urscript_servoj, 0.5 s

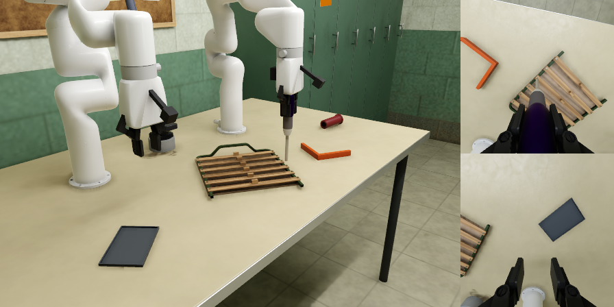R joints -20 -19 15 137 6 62 -8, 429 -351 220, 0 0 -100, 0 -100 0, 40. L joints 103 8 -80 117 8 61 29, 491 125 217, 2 1 -100, 17 -99 0, 36. Camera 1127 -812 512, -64 68 -37, 73 68 -2
servoj([-0.3407, -0.3374, 0.2617, 2.3930, 0.0973, 1.0775, -0.1434]) # right
rq_move(140) # right
servoj([1.7947, 0.1427, -1.3927, 2.0416, 0.1463, 1.0660, 0.5075]) # left
rq_move(153) # left

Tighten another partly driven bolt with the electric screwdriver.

servoj([-0.3405, -0.3383, 0.2616, 2.3940, 0.0977, 1.0764, -0.1437]) # right
servoj([1.7232, 0.1945, -1.3356, 2.0559, 0.2050, 1.0359, 0.4615]) # left
rq_move(255) # left
